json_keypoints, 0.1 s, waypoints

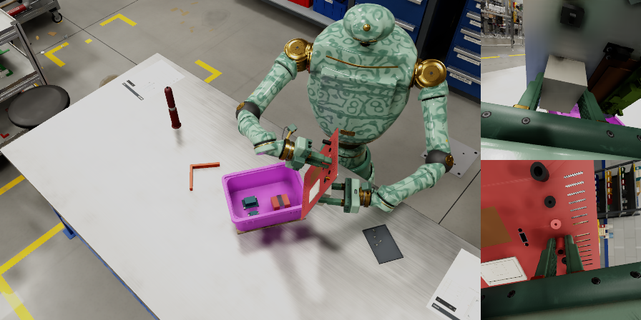R 534 -31 410, -16 93 -34, -6 33 94, 13. L 568 -28 292, 17 -99 0, -99 -17 0, 48. Base. Camera 1465 58 1521, -60 -25 -76, -32 95 -6
{"right": {"points": [553.1, -142.8, 450.1, 534.6, -37.0, 393.9, 532.5, -25.9, 425.4]}, "left": {"points": [548.1, 90.2, 292.3, 534.8, -33.7, 292.3, 601.7, -22.4, 292.0]}, "base": [0.0, 0.0, 0.000]}

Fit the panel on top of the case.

{"right": {"points": [553.0, -142.4, 451.1, 534.4, -36.0, 397.3, 532.7, -27.0, 422.0]}, "left": {"points": [548.1, 90.2, 293.0, 527.9, -34.9, 292.4, 608.6, -21.2, 291.9]}, "base": [-0.1, -0.2, 0.001]}
